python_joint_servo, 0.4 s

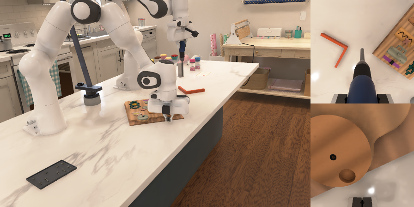R joints 36 36 -6 118 8 26 -79, 569 -74 24, 0 0 -100, 97 22 0, 2. L joints -9 -21 19 142 8 58 -7, 480 276 319, 1 0 -100, -21 -98 0, 35. Camera 1167 -1151 567, -50 80 -35, 86 51 -6
right.servo_j([0.626, 0.636, -0.105, 2.054, 0.147, 0.457, -1.387])
right.gripper.move(0.002)
left.servo_j([-0.153, -0.371, 0.334, 2.477, 0.144, 1.016, -0.129])
left.gripper.move(0.035)

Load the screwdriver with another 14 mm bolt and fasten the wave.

right.servo_j([0.631, 0.580, -0.111, 2.071, 0.134, 0.498, -1.378])
right.gripper.move(0.000)
left.servo_j([-0.152, -0.372, 0.333, 2.476, 0.144, 1.019, -0.130])
left.gripper.move(0.025)
